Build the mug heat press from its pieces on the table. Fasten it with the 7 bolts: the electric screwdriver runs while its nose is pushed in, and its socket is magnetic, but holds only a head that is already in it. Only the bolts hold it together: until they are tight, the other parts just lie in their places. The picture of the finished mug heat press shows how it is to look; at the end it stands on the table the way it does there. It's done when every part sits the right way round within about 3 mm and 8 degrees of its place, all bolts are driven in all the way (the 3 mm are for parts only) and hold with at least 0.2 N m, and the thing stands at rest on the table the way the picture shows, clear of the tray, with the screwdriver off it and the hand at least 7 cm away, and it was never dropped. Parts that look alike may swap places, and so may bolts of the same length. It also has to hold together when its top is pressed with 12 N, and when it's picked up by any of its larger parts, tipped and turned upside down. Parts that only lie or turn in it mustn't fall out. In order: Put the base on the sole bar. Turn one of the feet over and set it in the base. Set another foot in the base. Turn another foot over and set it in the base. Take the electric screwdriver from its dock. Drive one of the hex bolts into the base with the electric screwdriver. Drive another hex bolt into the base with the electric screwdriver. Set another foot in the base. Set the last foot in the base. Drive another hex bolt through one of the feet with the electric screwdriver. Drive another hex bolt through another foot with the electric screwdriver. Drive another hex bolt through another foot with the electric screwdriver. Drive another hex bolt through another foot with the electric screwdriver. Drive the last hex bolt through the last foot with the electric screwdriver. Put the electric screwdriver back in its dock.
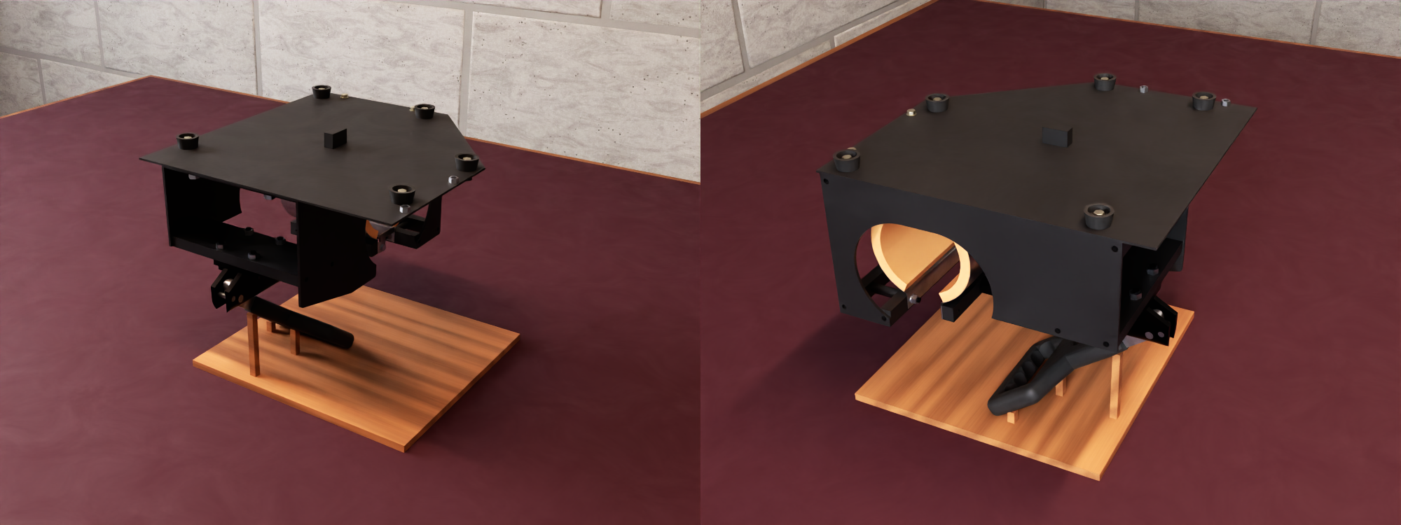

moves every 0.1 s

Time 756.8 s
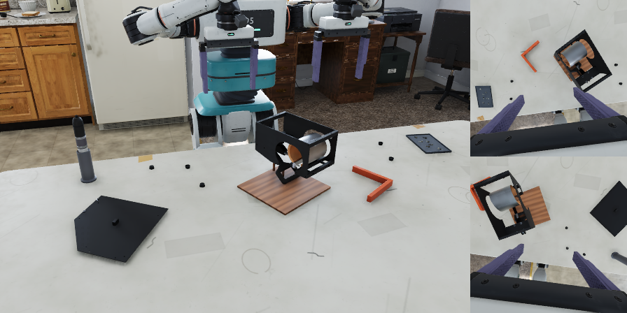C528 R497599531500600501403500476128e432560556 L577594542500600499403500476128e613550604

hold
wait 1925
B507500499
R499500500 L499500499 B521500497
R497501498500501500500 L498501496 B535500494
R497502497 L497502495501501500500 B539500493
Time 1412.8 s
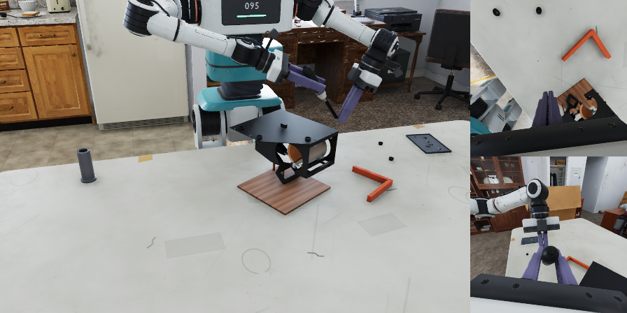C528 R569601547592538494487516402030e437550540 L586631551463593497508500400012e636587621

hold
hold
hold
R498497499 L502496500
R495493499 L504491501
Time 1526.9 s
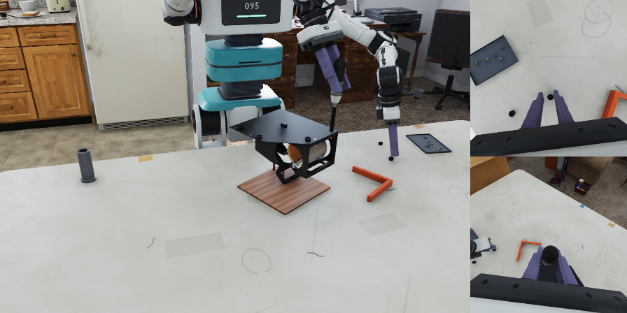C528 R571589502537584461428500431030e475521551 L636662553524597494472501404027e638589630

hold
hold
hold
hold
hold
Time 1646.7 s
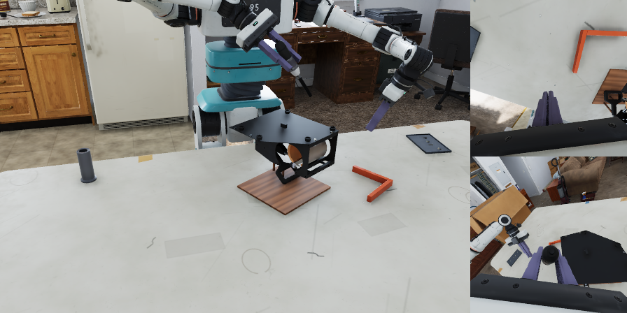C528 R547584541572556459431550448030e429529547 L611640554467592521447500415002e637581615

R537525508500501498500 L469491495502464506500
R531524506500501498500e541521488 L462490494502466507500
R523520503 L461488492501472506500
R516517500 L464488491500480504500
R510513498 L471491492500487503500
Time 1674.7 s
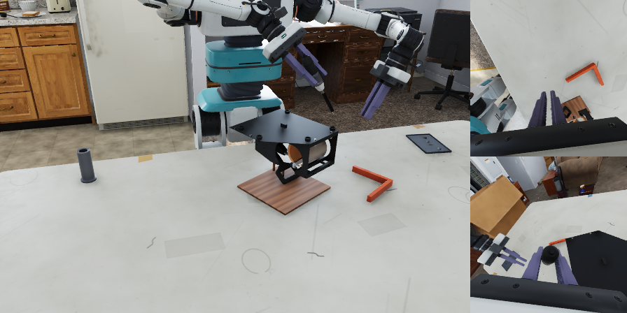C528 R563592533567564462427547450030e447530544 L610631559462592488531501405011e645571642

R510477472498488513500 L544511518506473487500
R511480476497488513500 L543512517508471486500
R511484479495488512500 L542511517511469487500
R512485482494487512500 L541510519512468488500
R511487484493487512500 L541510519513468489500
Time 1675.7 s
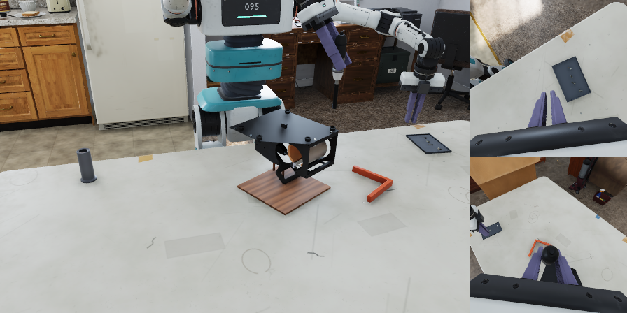C528 R573577510548583472446503416030e468524548 L658645581501598520599501490011e645572641

R500511489497497502500 L542520518509483499500
R500513495 L540523518507488499500
R500512499 L533525515505491499500
R500509500e501501500 L523525511503495500500
R500506501500499501500 L513522505501498499500e496506488
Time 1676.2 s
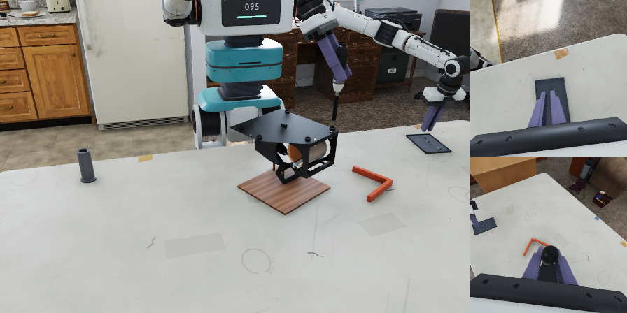C528 R573583507547584471448500415030e469527547 L677657589495595532599501514011e642579631

L506517500500500499500
R499499500500500500500 L502511500
hold
hold
R500499501
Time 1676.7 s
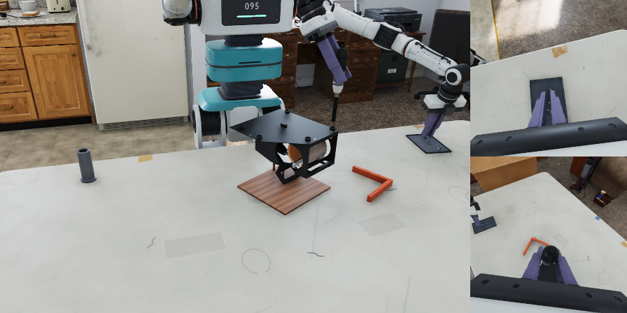C528 R573584507547584472448500414030e469527546 L678662590495595532599500514011e641581629

hold
hold
hold
hold
hold
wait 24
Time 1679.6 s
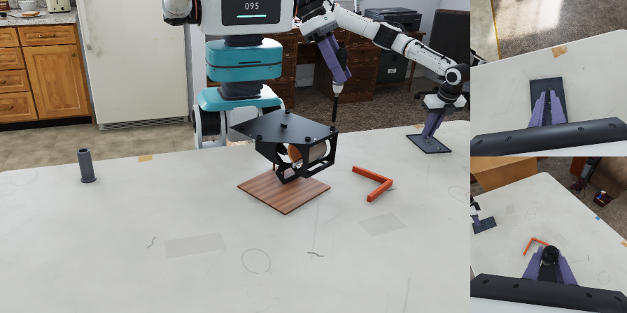C528 R573584507547584472448500414030e469527546 L678662590495595532599500514011e641581629

hold
hold
hold
hold
hold
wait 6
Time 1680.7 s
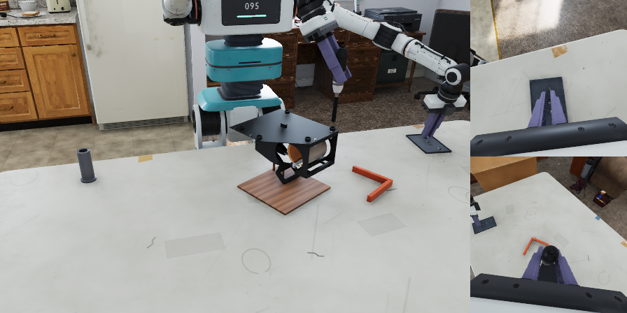C528 R573584507547584472448500414030e469527546 L678662590495595532599500514011e641581629

hold
hold
hold
hold
hold
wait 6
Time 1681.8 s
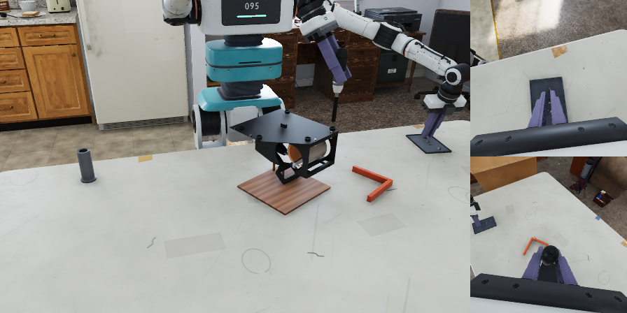C528 R573584507547584472448500414030e469527546 L678662590495595532599500514011e641581629

hold
hold
hold
hold
hold
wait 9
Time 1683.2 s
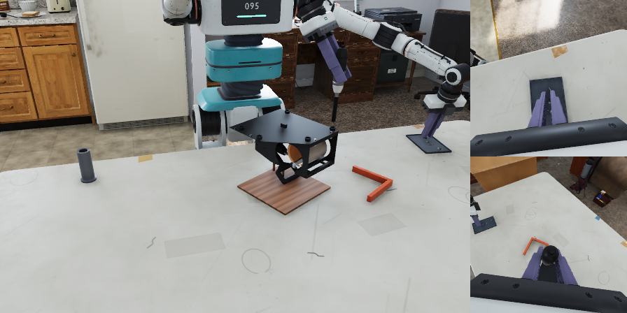C528 R573584507547584472448500414030e469527546 L678662590495595532599500514011e641581629

hold
hold
hold
hold
hold
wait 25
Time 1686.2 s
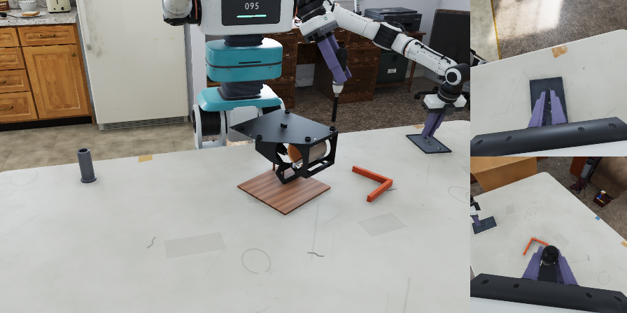C528 R573584507547584472448500414030e469527546 L678662590495595532599500514011e641581629

hold
hold
hold
hold
hold
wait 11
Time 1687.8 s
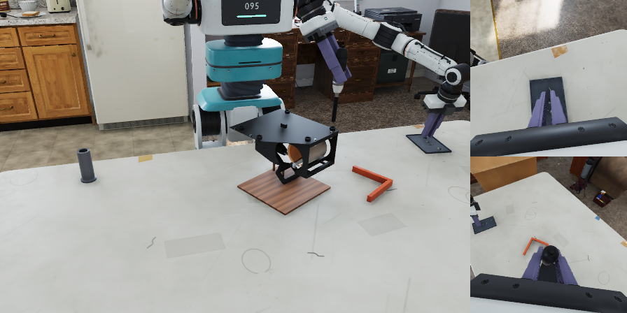C528 R573584507547584472448500414030e469527546 L678662590495595532599500514011e641581629

hold
hold
hold
hold
hold
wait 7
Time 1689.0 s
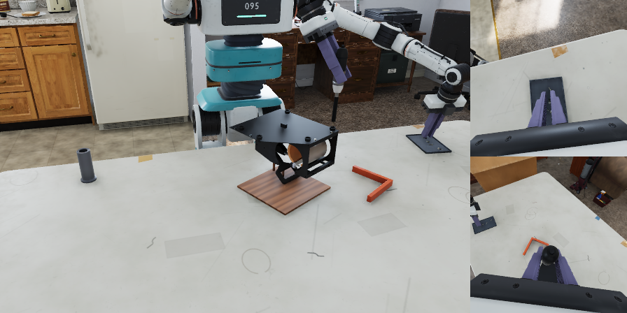C528 R573584507547584472448500414030e469527546 L678662590495595532599500514011e641581629

hold
hold
hold
hold
hold
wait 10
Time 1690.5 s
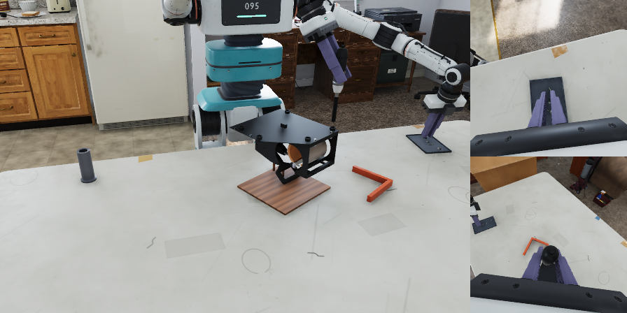C528 R573584507547584472448500414030e469527546 L678662590495595532599500514011e641581629

hold
hold
hold
hold
hold
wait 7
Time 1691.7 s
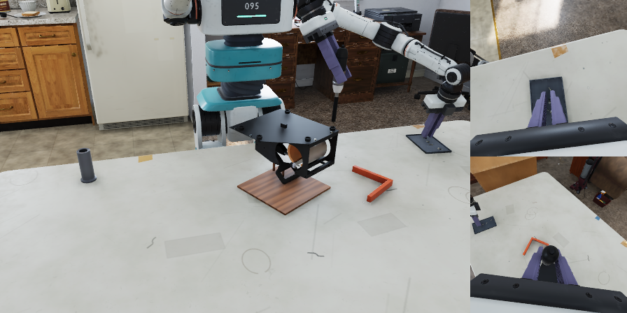C528 R573584507547584472448500414030e469527546 L678662590495595532599500514011e641581629

hold
hold
hold
hold
hold
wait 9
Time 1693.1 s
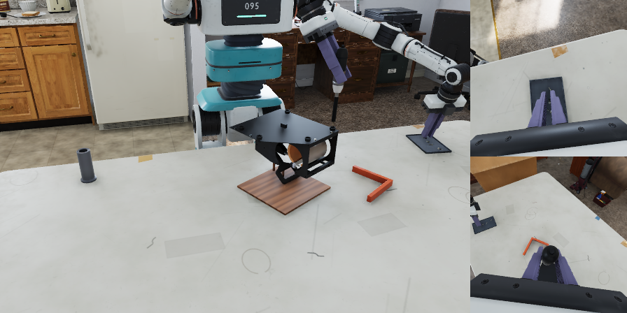C528 R573584507547584472448500414030e469527546 L678662590495595532599500514011e641581629

hold
hold
hold
hold
hold
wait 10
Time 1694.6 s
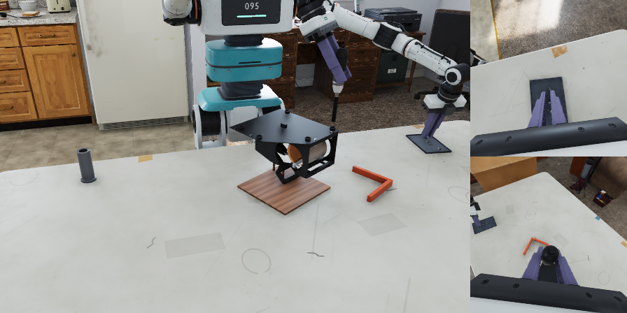C528 R573584507547584472448500414030e469527546 L678662590495595532599500514011e641581629

hold
hold
hold
hold
hold
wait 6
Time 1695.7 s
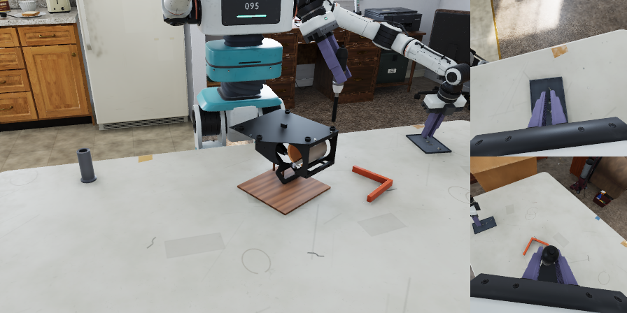C528 R573584507547584472448500414030e469527546 L678662590495595532599500514011e641581629

hold
hold
hold
hold
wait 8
R500500500
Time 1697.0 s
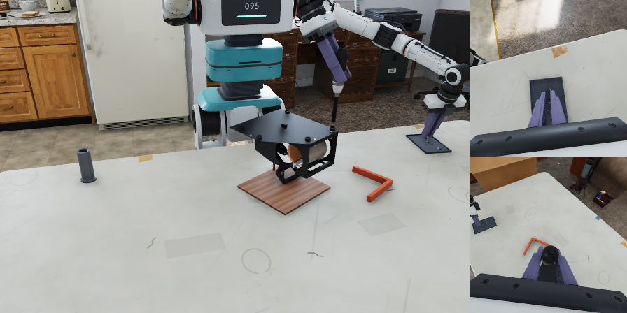C528 R573584507547584472448500414030e469527546 L678662590495595532599500514011e641581629

R500502500
R500503501
R500503501
R500503501
R500503501
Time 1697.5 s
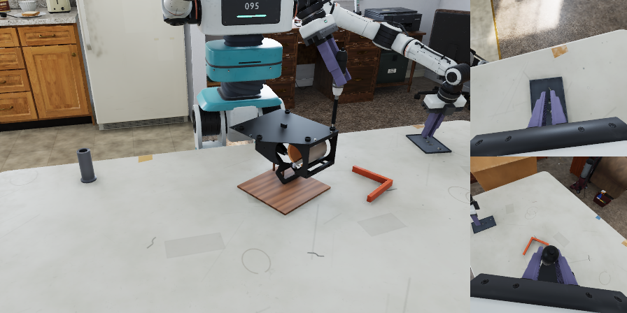C528 R573586507546584472448500414030e469528546 L678662590495595532599500514011e641581629

R500503500
R500502500
R500502500
R500502500
hold
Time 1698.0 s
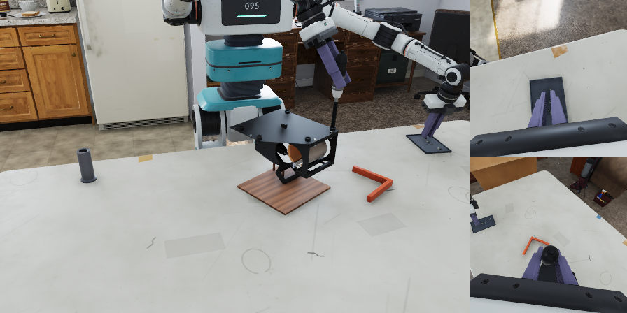C528 R573588507546584472448500414030e469528546 L678662590495595532599500514011e641581629

hold
hold
hold
hold
hold
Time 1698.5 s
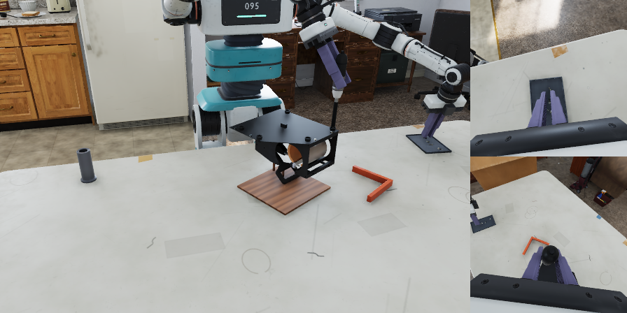C528 R573588507546584472448500414030e469528546 L678662590495595532599500514011e641581629

hold
hold
hold
hold
hold
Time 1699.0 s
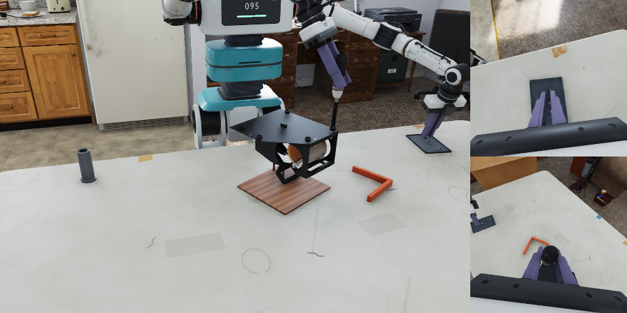C528 R573588507546584472448500414030e469528546 L678662590495595532599500514011e641581629

hold
hold
hold
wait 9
R499500501
R499502501
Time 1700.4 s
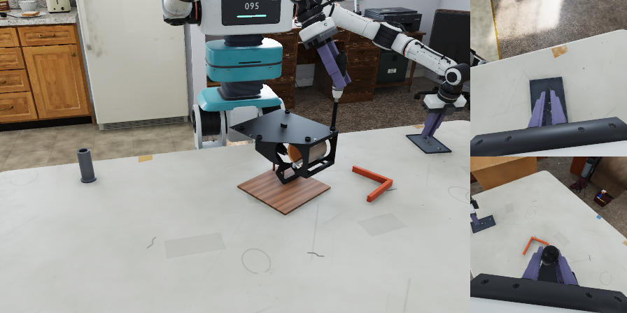C528 R573588507546584472448500414030e469528546 L678662590495595532599500514011e641581629

R500502500
R500502500
R500502501
hold
hold
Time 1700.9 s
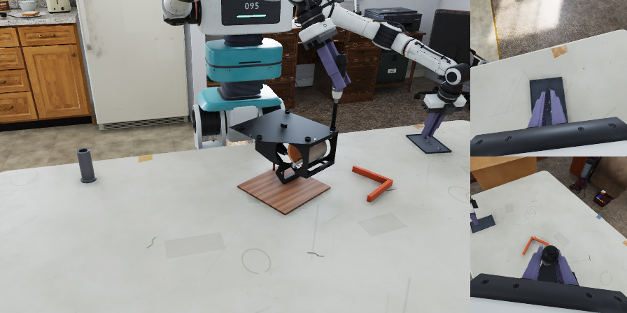C528 R573588508547584471448499414030e469529546 L678662590495595532599500514011e641581629

hold
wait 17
R499501501
hold
R499501501
hold
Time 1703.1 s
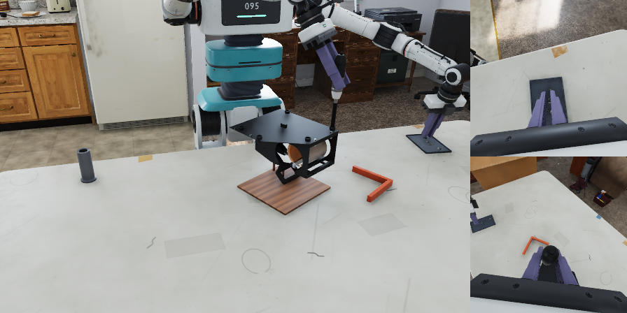C528 R573588508547584471448499414030e469529546 L678662590495595532599500514011e641581629

R499501501
hold
hold
R500502501
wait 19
R500503501
R500504501
